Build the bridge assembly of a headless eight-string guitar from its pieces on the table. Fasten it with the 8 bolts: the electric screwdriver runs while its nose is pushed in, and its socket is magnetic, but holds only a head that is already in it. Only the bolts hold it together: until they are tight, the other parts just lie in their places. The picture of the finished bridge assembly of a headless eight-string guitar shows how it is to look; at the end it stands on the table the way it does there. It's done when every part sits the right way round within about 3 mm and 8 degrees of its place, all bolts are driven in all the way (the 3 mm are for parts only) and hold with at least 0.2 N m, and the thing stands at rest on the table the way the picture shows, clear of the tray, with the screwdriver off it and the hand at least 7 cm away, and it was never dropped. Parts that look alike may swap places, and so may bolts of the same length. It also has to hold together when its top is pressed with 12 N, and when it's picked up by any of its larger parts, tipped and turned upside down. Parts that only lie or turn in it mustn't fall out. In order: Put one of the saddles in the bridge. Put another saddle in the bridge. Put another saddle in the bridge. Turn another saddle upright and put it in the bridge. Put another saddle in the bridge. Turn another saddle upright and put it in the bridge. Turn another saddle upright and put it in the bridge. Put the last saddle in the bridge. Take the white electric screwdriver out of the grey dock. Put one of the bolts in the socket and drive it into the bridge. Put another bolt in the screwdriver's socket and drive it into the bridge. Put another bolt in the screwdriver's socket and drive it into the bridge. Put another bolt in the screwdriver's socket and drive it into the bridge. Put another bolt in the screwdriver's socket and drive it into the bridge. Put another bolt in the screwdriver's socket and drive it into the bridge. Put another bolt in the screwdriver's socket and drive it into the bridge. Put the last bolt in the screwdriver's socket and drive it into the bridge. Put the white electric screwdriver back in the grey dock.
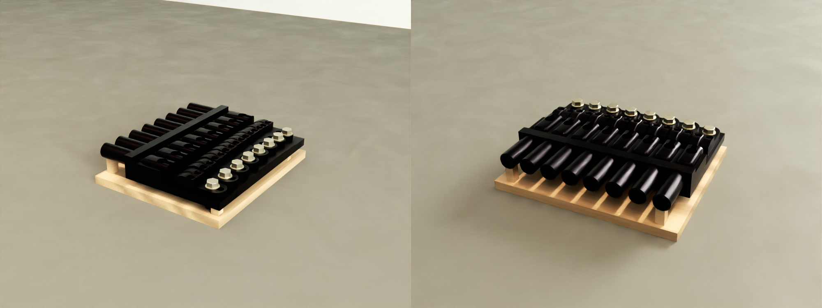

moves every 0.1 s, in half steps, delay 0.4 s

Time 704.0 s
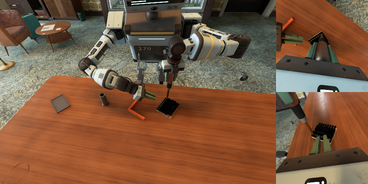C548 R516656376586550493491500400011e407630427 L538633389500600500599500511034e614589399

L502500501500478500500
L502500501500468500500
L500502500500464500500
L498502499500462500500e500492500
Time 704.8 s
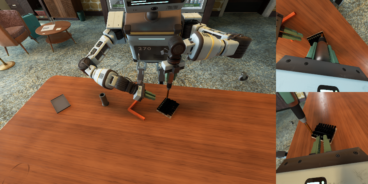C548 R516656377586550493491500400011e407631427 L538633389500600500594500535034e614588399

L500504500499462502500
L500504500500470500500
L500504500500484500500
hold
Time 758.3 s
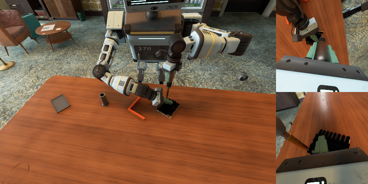C548 R544671377587549493492500400000e430639419 L538631389499600500569500572034e614586399

hold
L500498500
hold
hold
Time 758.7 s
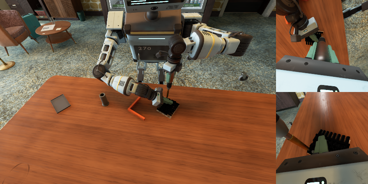C548 R544671377587549493492500400000e430639419 L538632389499600500569500572034e614586399

hold
hold
hold
hold
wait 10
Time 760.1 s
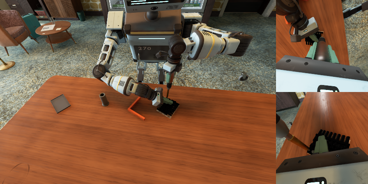C548 R544671377587549493492500400000e430639419 L538633389499600500569500572034e614586399

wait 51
L503500499
hold
L500500500
L500500500
L500502500
hold
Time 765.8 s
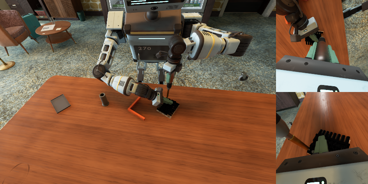C548 R544671377587549493492500400000e430639419 L538633389499600500569500572034e615586399

L500500500500492500500
L498498499500478500500
L498500499500470500500
L500500500500468500500
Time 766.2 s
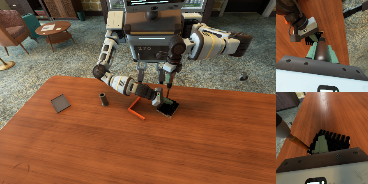C548 R544671376587549493492500400000e430639419 L538633390499600500569500572034e615587399

L501500498500468500500
L501500498500468500500e501490503
L501500498500466500500
L502498501500466500500
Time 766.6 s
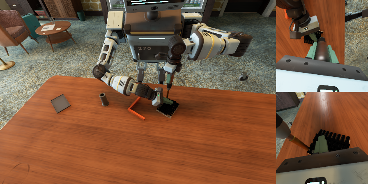C548 R544671377587549493492500400000e430639419 L538634390500600500554500584034e615587399

L500498500500468500500
L500500500500468500500
L498500499500476500500
hold
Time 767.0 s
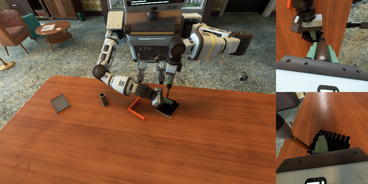C548 R544671377587549493492500400000e429639419 L538634389500600500531500595034e615585399

L500498500
hold
hold
hold
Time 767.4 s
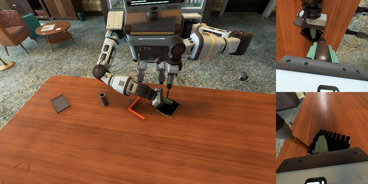C548 R544671377587549493492500400000e429639419 L538634389500600500515500599034e615585399

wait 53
L498498499
hold
L498500499
hold
L500502500
L500504500
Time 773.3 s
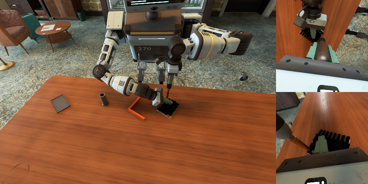C548 R544671377587549493492500400000e429639419 L538634389500600500515500599034e615585399

L500508500
L500508500
L500510500
L500512500
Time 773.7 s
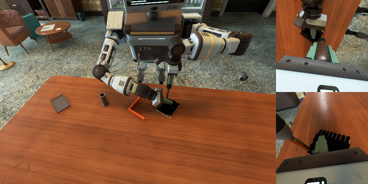C548 R544671377587549493492500400000e429639419 L538635389500600500515500599034e614585399

L501512498
L500510500
hold
L500510500
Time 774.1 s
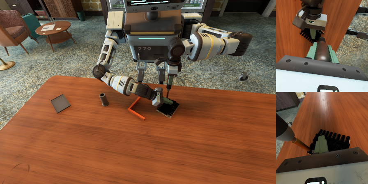C548 R544671377587549493492500400000e429639419 L538636389500600500515500599034e615586399

hold
hold
hold
L500510500
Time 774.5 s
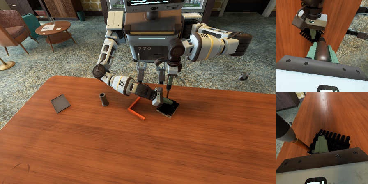C548 R544671377587549493492500400000e429639419 L538636389500600500515500599034e615586399

hold
hold
hold
L500510500
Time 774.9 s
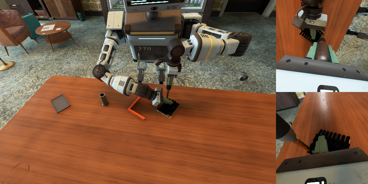C548 R544671377587549493492500400000e429639419 L538637389500600500515500599034e614586399

hold
hold
hold
L500510500
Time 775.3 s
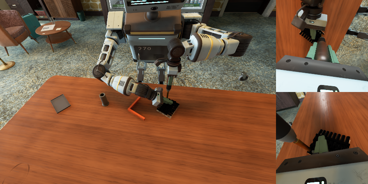C548 R544671377587549493492500400000e429639419 L538637389500600500515500599034e614587399

hold
hold
hold
L500510500
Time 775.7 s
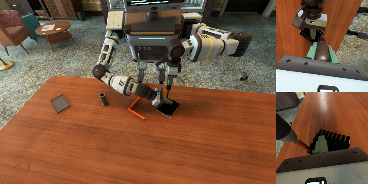C548 R544671377587549493492500400000e429639419 L538637389500600500515500599034e614587399

hold
hold
L500510500
hold
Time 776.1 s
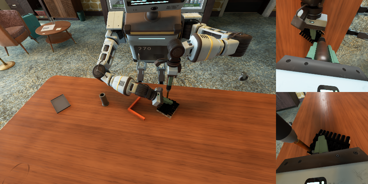C548 R544671377587549493492500400000e429639419 L538637389500600500515500599034e614587399

hold
L500510500
hold
hold
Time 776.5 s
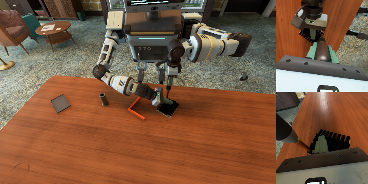C548 R544671377587549493492500400000e429639419 L538637389500600500515500599034e615587399

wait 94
L500506500
L502500501
L502490501
L503480499
L500470500
L498462499
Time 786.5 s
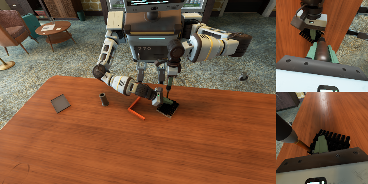C548 R544671377587549493492500400000e429639419 L538637389500600500515500599034e615587399

R495500502 L496458498e492472503
R492490503 L491452496
R476472504 L486448497
R450458507 L484446497
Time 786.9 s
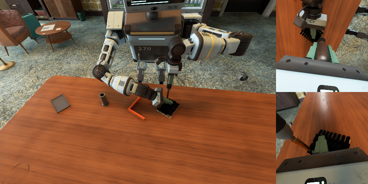C548 R544671377587549493492500400000e430639419 L538633389499600500515500599034e614584399

R423456512 L467444491
R408460515e419472534 L438440481
R401466516 L412450475
R398468517 L399470471
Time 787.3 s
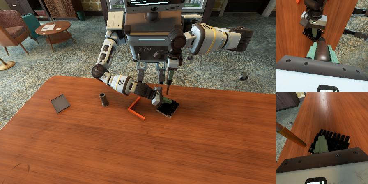C548 R542669377586550494492500400000e427638418 L536624389500600500515500599034e612580399

R397472519 L395488469
R396472517 L393494468
R396472517 L397498470
R396470517 L403502471
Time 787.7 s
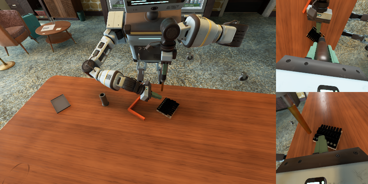C548 R520659380586550493492500400000e406631428 L522612384500600501515499599034e594572396

R396472517e443470563 L423502476
R396472517 L450502485
R396470517 L473500491
R398472517 L491500496
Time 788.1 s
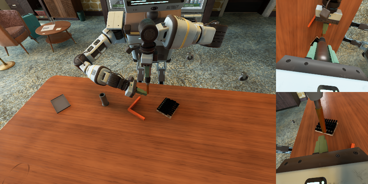C548 R498653384586550493492500400000e391627441 L499610378500600501515499599034e570572396

R396472517
R395474516
R394476517 L500498500
R395478516
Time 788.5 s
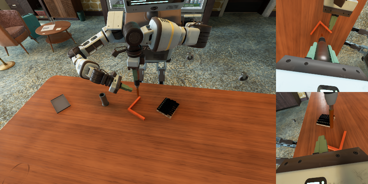C548 R475647387586550493492500400000e381620455 L489611375500600500515500599034e562572397

R399484516500500500500
R406492515
R425500513
R450506507
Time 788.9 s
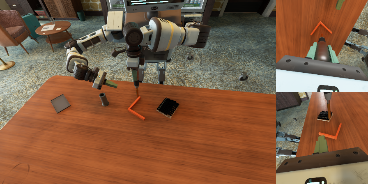C548 R452641391586550493492500400000e375614467 L489611374499600500515500599034e562572397

R474508503
hold
hold
hold
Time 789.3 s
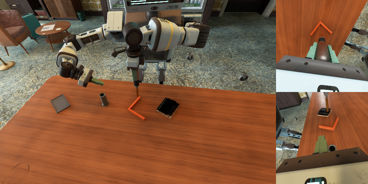C548 R434639393586550493492500400000e373610473 L489611374499600500515500599034e562572397

hold
hold
hold
R499500502
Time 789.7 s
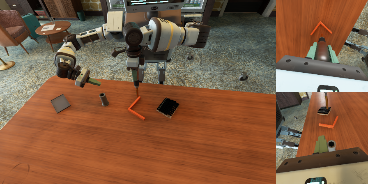C548 R432640394586550493492500400000e373610474 L489611374499600500515500599034e562572397

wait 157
B500498500
B500494499
B499489497
B499483496
B499478495
B499473495
B499470494
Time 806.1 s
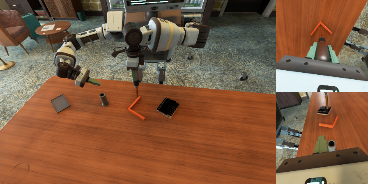C548 R431640394586550493492500400000e371610475 L488611375499600500515500599034e559572397

B499467493
B498465492
R500500500 B498464492
B498464493
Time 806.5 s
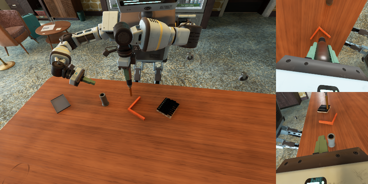C548 R419640397586550492490500400000e360610479 L476611377499600500517500599034e547572398

B499464493
B499465493
B499467493
B498470493
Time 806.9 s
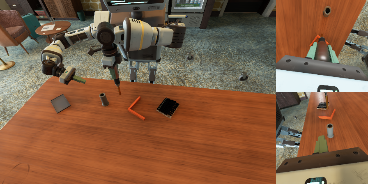C548 R404640401586550490488500401000e348610483 L460611380500600500519500598034e534572400

B498474494
B499478495
B500483497
B500489498
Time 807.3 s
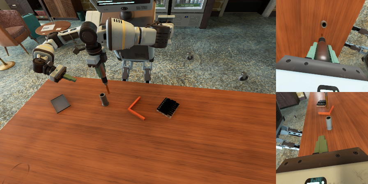C548 R385640406586550488486500401000e330610490 L441611383500600500521500598034e513572402

B500494499
hold
hold
hold
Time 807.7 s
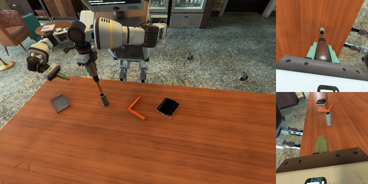C548 R375640409586550487485500401000e322610494 L430611386500600500522500597034e504572403

hold
hold
hold
hold
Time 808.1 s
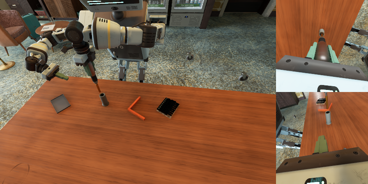C548 R374640409586550487485500401000e321610494 L430611386499600500523500597034e504572403

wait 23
L502502501
L504512500
L510530498
L510556498
L507576499
L504578500
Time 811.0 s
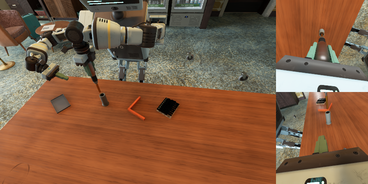C548 R374640409586550487485500401000e321610494 L430612386499600500523500597034e504573403

L504568502
L502550501
L500536500
L500524500
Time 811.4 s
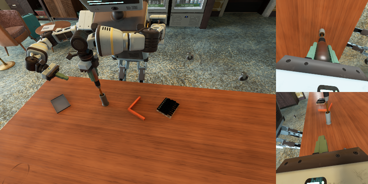C548 R374640409586550487485500401000e321610494 L432625386500600500523500597034e508580400

L499514502
L500504500
L500500500
hold
